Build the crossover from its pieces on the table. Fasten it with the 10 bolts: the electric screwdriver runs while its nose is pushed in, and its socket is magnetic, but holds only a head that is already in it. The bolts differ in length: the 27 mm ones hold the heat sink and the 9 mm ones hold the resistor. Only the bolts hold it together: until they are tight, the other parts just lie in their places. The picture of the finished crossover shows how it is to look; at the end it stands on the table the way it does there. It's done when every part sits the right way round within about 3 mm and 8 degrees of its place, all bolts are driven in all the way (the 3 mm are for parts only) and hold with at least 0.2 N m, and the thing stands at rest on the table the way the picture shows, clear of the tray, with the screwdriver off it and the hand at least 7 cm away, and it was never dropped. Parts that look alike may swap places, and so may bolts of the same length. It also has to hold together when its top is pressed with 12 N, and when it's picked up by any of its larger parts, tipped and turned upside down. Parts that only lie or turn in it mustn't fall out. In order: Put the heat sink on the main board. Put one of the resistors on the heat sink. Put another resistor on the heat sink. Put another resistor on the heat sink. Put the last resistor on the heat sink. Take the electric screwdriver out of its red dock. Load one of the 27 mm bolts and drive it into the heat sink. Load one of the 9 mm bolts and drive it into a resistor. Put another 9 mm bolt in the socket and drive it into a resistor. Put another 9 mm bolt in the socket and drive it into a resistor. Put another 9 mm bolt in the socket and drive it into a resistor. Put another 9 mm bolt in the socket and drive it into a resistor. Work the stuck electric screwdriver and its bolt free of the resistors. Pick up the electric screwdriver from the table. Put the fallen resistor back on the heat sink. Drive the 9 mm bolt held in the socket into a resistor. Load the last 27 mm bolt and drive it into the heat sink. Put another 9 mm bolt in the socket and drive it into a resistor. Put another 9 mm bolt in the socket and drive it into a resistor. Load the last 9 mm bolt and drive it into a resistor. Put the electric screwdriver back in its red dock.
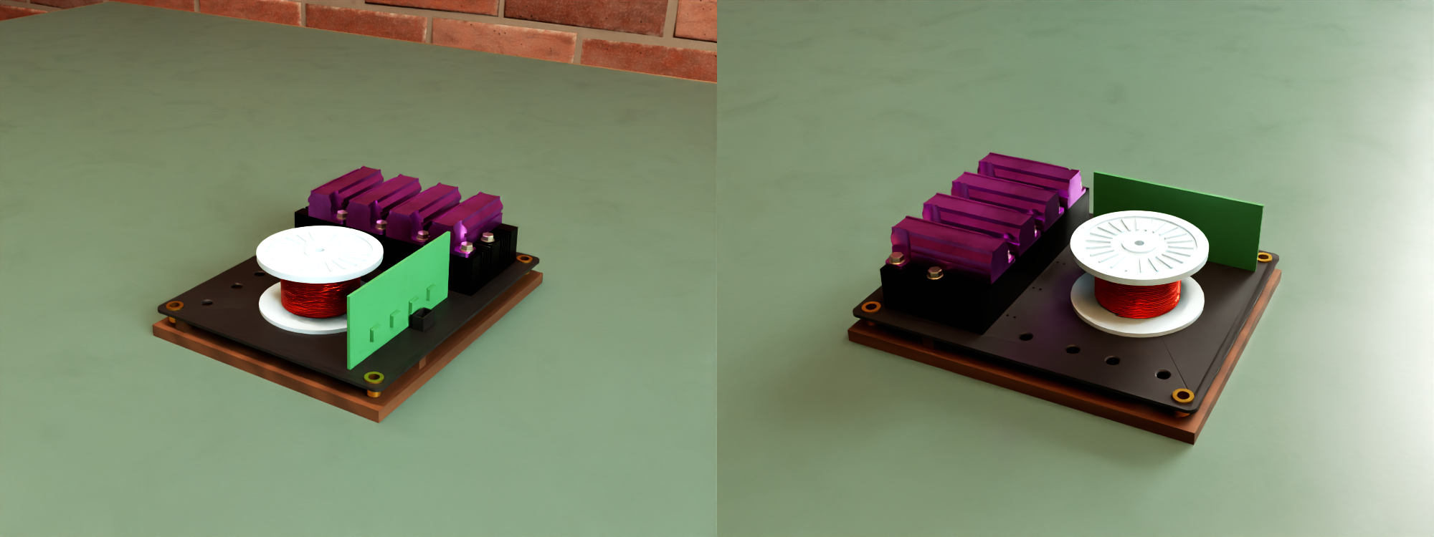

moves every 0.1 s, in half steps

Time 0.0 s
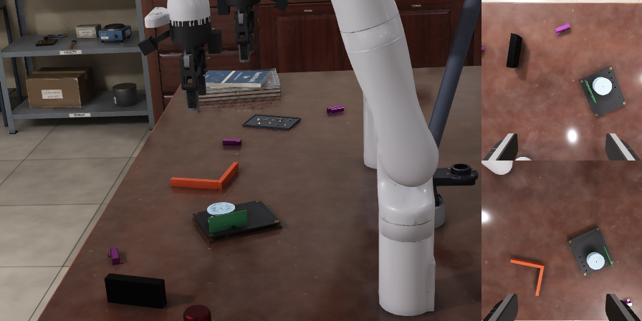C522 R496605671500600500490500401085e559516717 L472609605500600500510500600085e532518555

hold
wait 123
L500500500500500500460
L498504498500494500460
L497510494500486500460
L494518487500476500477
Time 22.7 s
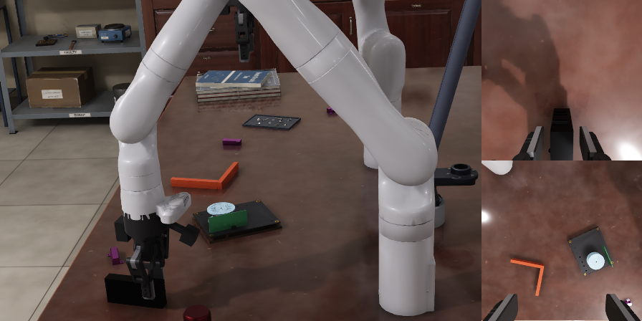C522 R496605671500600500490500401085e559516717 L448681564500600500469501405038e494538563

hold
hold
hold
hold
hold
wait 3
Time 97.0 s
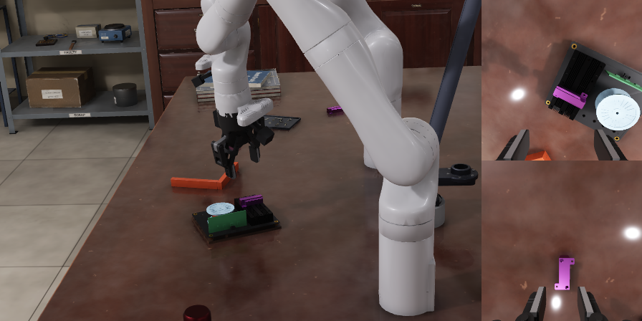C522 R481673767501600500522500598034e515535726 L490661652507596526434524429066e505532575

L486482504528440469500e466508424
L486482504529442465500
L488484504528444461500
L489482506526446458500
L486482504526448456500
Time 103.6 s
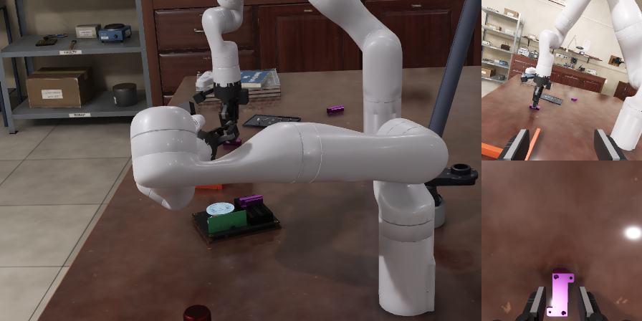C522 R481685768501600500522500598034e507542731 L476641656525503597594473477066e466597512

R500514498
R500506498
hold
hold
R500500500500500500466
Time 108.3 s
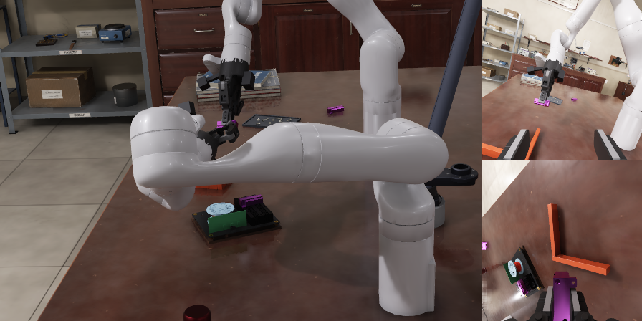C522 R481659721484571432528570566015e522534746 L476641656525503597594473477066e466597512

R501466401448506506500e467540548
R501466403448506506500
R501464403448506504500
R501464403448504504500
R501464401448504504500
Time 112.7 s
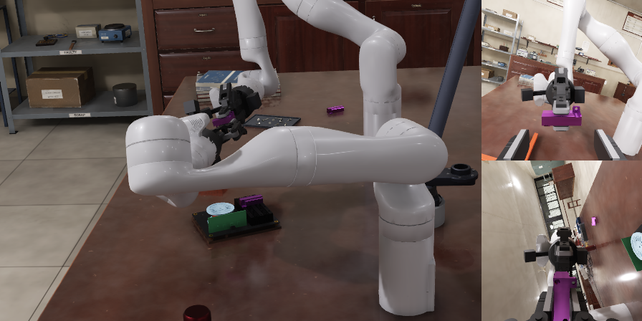C522 R481641673476497403524597491015e498566764 L479642663525502597593473476066e464601516

L512506541
L511502535
L508500525
L503500518
L504498512
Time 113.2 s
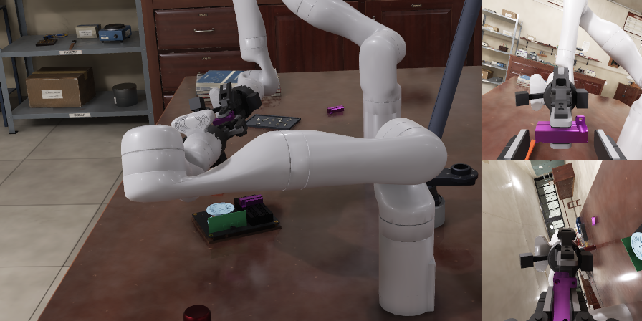C522 R481641673476497403524597491015e498566764 L481642670525502597593473476067e461606522

hold
hold
L500500498500500500460
L498500500500500500460
L498502500500500500460
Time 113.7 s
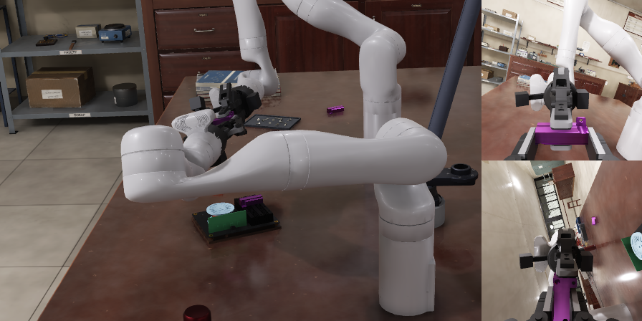C522 R481641673476497403524597491015e498566764 L481642670525502597593473477050e460606522

L500500500502500500490
L500500500502500500490
L500500500500500500490
hold
hold
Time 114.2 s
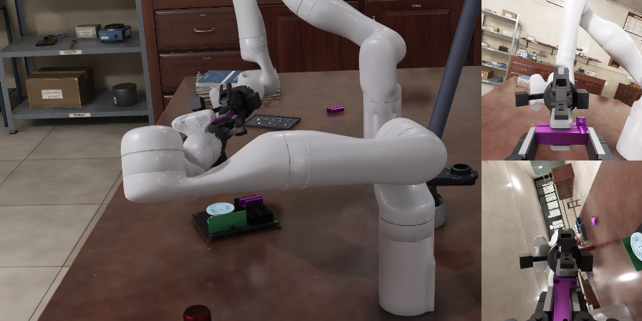C522 R481641673476497403524597491015e498566764 L481643670525501597593473476049e460607522

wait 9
R500500500500500500514
R500500500500500500509
hold
hold
R501500506
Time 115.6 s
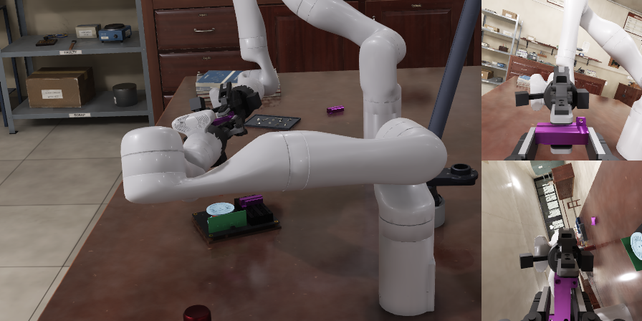C522 R481641673476497403524597491024e498566764 L481643670525501597593473476049e460607522

R505502519
R510504539500500500512
R515504560
R519504574
R519502574
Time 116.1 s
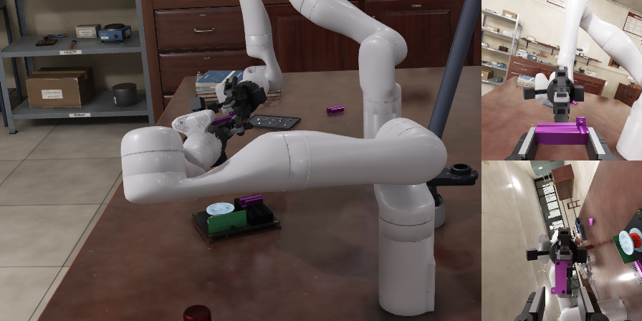C522 R485642687475497403524597491036e503566772 L481643670525501597593473477049e460607522

R517500560e520500527
R509500533
R503500510
hold
hold
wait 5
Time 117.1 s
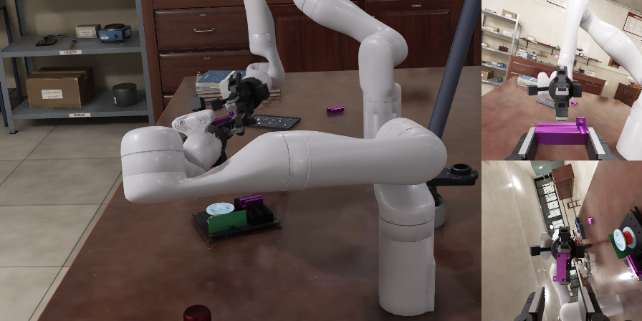C522 R487642693476497403524597491036e506566775 L481643670525501597593473476049e460607522

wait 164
R500500500500500500493
R503502508502500502500
R509504517509500503500
R518508536515502504500 L502502498499500506500
R528512550521502505500 L501504496496500515500
R537520567529500508500 L505506491494502527500
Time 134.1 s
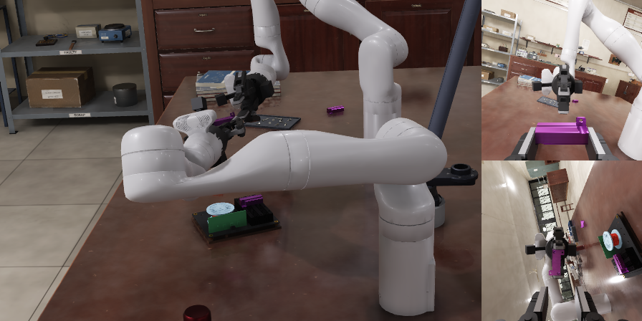C522 R490644700475506403522598500029e511561777 L481643670525503597595478477049e461606521

R542522577536500509500 L506508487490504540500
R545522584538498510500 L509514482485506551500
R549522586540496510500 L511516480483510561500
R550522588540496510500 L513518478482514566500
R550524588540496508500 L513516478482518566500
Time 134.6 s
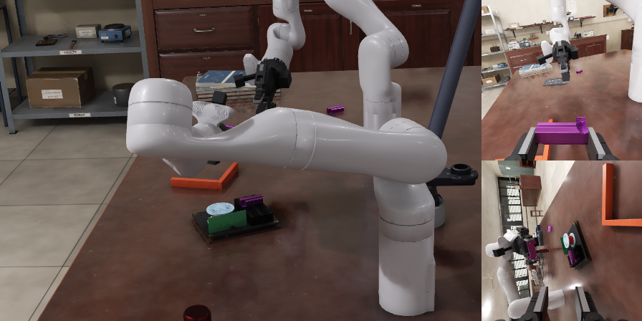C522 R502649721473534410513594532029e528545775 L483647665524527593593520470049e465586522

R550526588540494508500 L513516478481520564500
R550524588539492506500 L513518478481524562500
R548522590539492506500 L513518478481528562500
R548522592539492506500e534468473 L511518476481530560500
R550522591539490504500 L514518476478534558500
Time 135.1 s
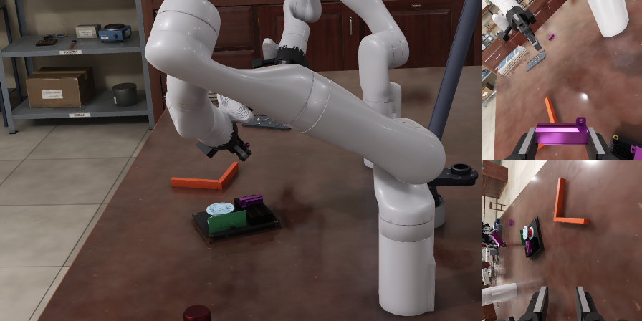C522 R515655744474561425504578563029e540535770 L487651659521554581560558446049e476560532

R551520593539488504500 L514518476478536556500
R549520594539488504500 L515516478478540552500
R550522591539488502500 L511516476477542550500
R550522591540486500500 L511516476477546548500
R550518591540486500500 L511516476475548546500
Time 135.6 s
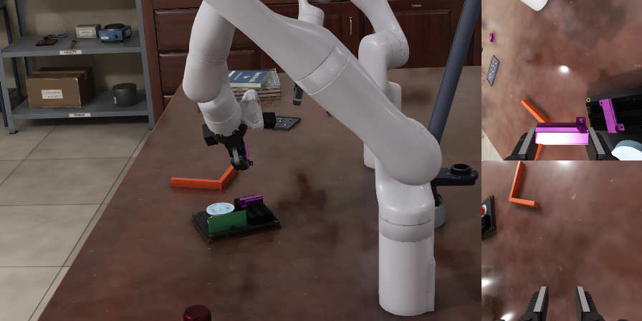C522 R529661768478583448494552585029e547530765 L490655653516577562505562422049e493539549

R550518589538486500500 L513518476474550542500
R550520589538486498500 L513516478474550540500
R550522588538484496500 L513516476473552536500e548472561
R550520588538484496500 L513514476473554534500
R550520589538484494500 L513516476472556531500
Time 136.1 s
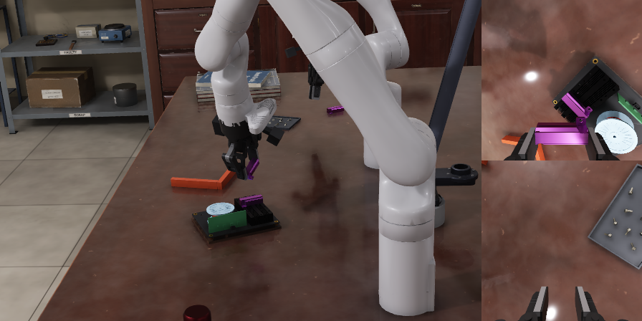C522 R540665788484595472484525595029e553527763 L493659647510592539454539420049e506530565

R550522591538486494500 L513516478472558527500
R548520590537484492500 L513518478469558523500
R548518590537484492500e507500505 L511520478468556519500
R543516581535486493500 L511526482474550514500
R541516571529488492500 L510534484477542512500
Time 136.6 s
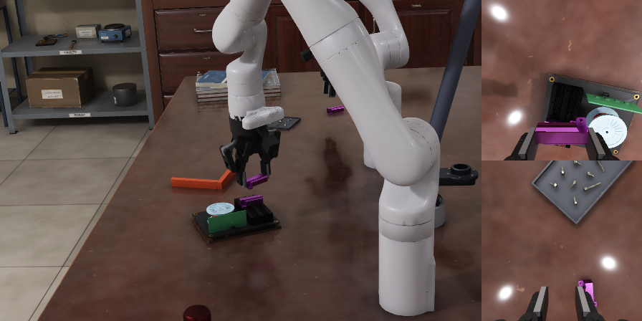C522 R555671814491599505470492595029e556527765 L496664641502600509412506453049e510530579

R528512550521490493500 L507538491485528506500
R520508535516494496500 L505538493490516503500
R507504517 L503532495
L502524498
R498500502 L500512500
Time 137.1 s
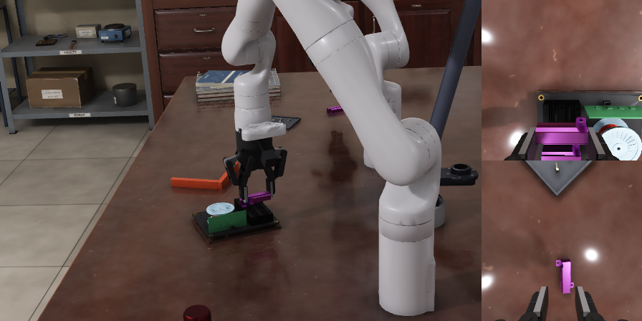C522 R559673822494599516465483592029e559528767 L497673639500600501406500466049e508534587

L500506500500500500500
L500500500
hold
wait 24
L500502500
L500506500
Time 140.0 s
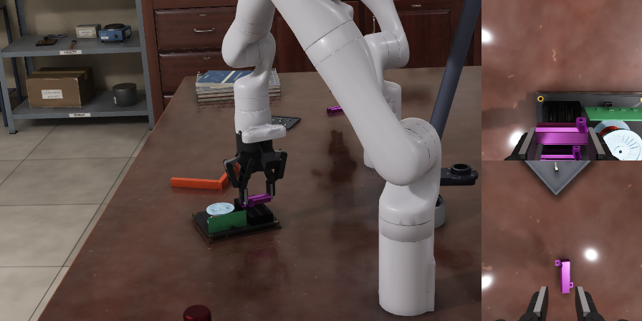C522 R559673822494599516465483592029e559528767 L497674639500600501406500466049e508534587

L500512502
L500516502
L500518502
L500518500
L500516500
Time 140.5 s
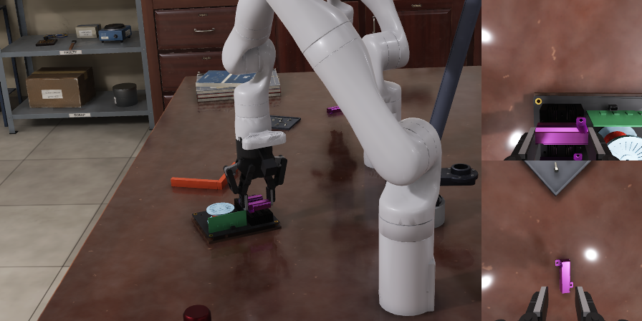C522 R559673822494599516465483592029e559528767 L497677639500600501406500466049e506536590

L500512500
L500508500
L500506500
L500504500
L500504500
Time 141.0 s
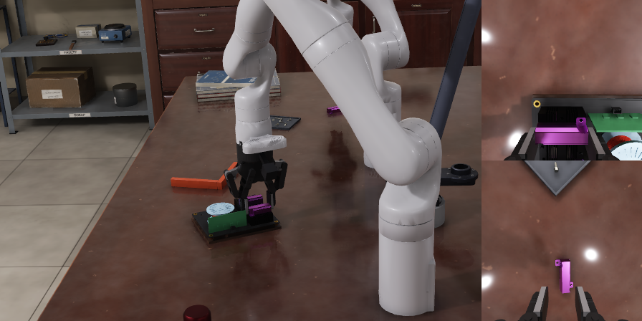C522 R559673822494599516465483592029e559528767 L497680639499600501406500467049e506537591

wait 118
L500504500
hold
hold
hold
hold
hold
hold
hold
hold
hold
hold
hold
hold
hold
hold
hold
hold
hold
hold
hold
hold
R500500500500500500539 L500504500500500500514
R500500500500506500500 L500504500500500500508
R498500502498514500500 L500502500
R498500502496524503500 L500496500
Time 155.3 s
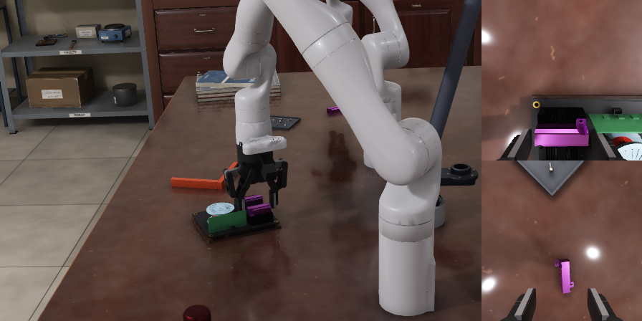C522 R559673822494599515471484594065e557528767 L497680639499600500406500467057e505538592

R501500504494534503500 L500484500
R501502504492544503500 L500466498
R499502504493550505500 L497452494500496500471
R499502506493552505500 L490446487502486498500
R499500506492552503500 L484450474502472498500
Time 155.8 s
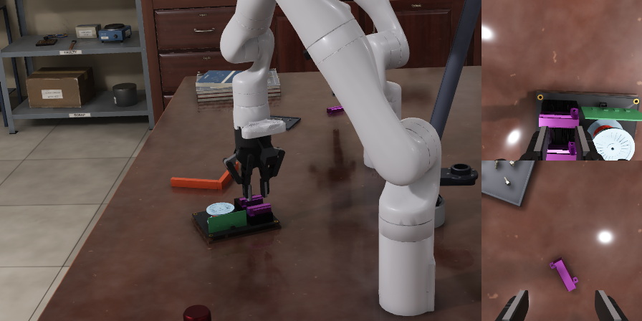C522 R559673823496599511513489599068e551531768 L496670637500600501408500460028e509533586

R499500506492552503500 L473464456502456498500
R499500506492554503500e458518506 L469482442501444496500
R499502504492554501500 L461498429501434496500
R499502504492552501500 L461502427501430496500
R499500506494552501500 L459504427501428496500
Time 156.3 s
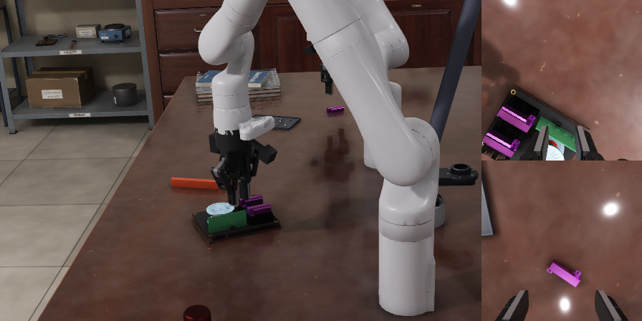C522 R558673825498600506554496584068e541535770 L488666623501600503437503422028e513528575

R501502506494552501500 L459506427501428496500
R499502506494552501500 L457504428501428496500
R503502506494552499500 L458504423501428494500
R497500505494546499500 L456504426501428494500
R501502504496538499500 L459504427499428494500
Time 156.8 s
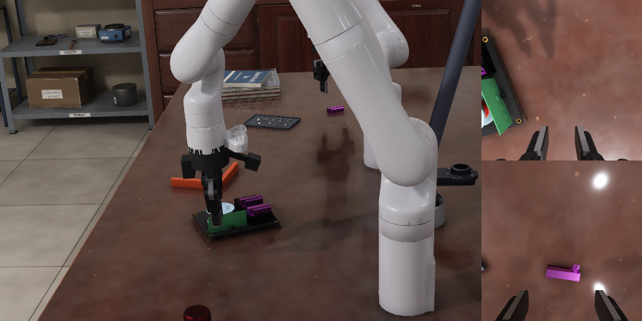C522 R558673826500600501588500548068e533540773 L476667602504600506506506400028e513527568

R499500504498526498500 L459504429499430494500
R500502502498518498500 L459504427499430494500
L459504427499428494500
L459504429499428492500
L457508430499428492500e474512478
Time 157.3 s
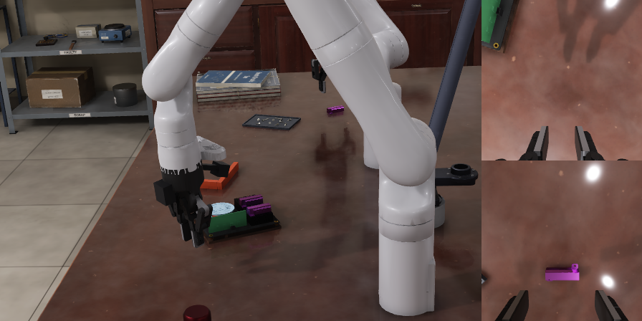C522 R558673827501600500593499537068e531542774 L465668583505600508566503425028e509528563

L457510428499430492500
L457508428499430492500
L457506428499428492500
L457506428497428490500
L458508425497430490500
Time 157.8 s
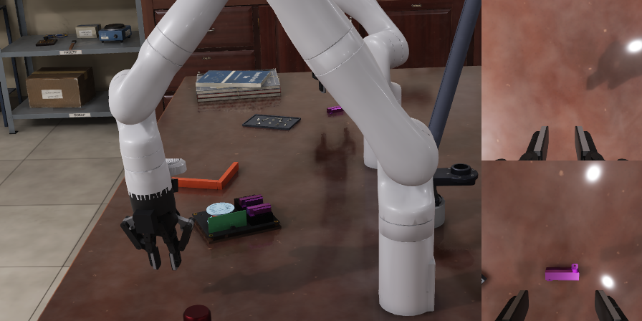C522 R558673827501600500593499538068e531542774 L455670566507599510596496474028e502532558

L456504426497430490500
L456504424497428490500
L457504428497430490500
L459506427497430490500
L458506425497430490500
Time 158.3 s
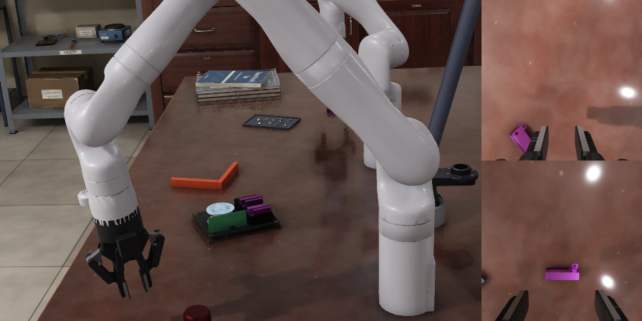C522 R558673827501600500593499538068e531542774 L442671545508599512589487543028e492539555

L459506427496432488500
Re496504501 L462506435497438490500
L468506446497448492500
L476504461499462494500
L486502474499476496500
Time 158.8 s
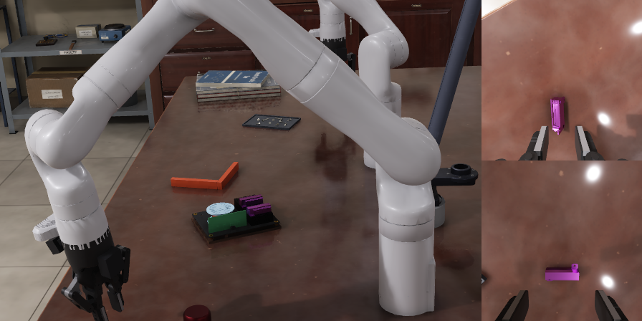C522 R558673827501600500593499538068e530543774 L434673530509598514558483579028e483548551

L494500489500488498500
L498500498
hold
hold
hold
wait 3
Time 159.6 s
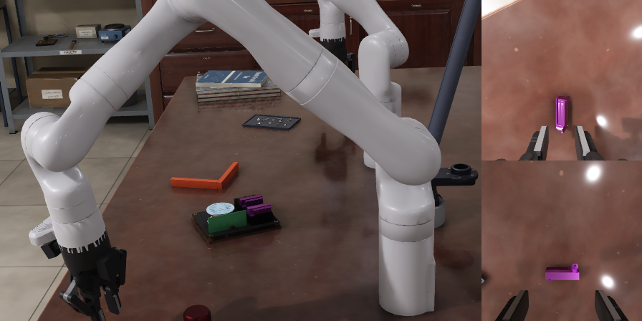C522 R558673827501600500593499538068e530543774 L434673529509598515556483581029e482549551

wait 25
R500504500
R500512498
R502524498
R502534500
R502540502500502502500
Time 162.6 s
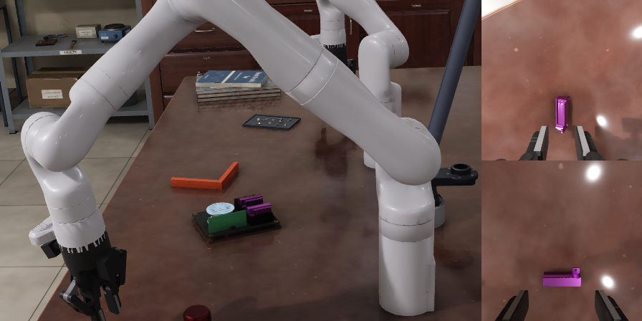C522 R558679827501600500593499538068e530545776 L434673529509598515556483581029e482549551

R500542502
R500538500
R500532500
R502524498
R500514500
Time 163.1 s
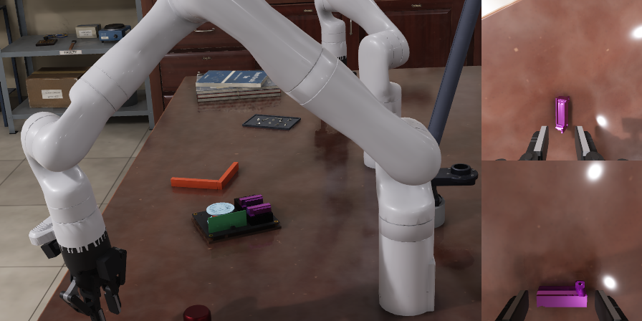C522 R558687827500600499593500537068e530549782 L434673529509598515556483581029e482549551

R500508500
hold
hold
R500498500500500500460
R500498500500500500460
R500500500500500500460
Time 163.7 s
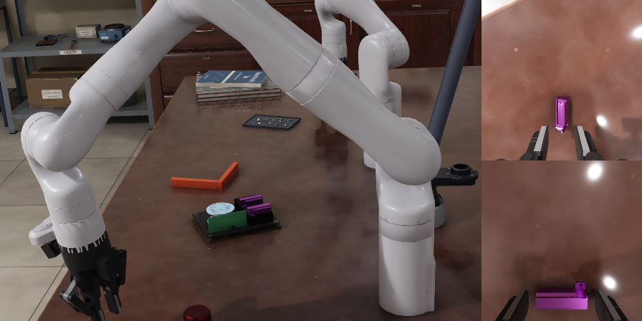C522 R559688827500600500593500537068e530550782 L434673529509598515556483581029e482549551

hold
R500500500
R500500500500500500460
R500500500500500500460
R500500500500500500490
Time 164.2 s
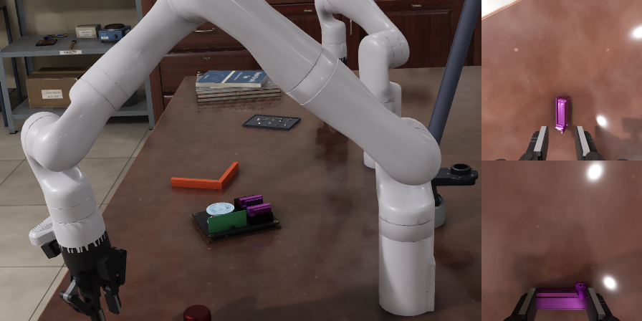C522 R559688827500600499593500537049e530550782 L434673529509598515556483581029e482549551

R500500500500500500490
R500500500500500500490
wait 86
R500494502
R500488502e493498491
R498474500500498500500
R493462495500496500500
R481456483500490500500
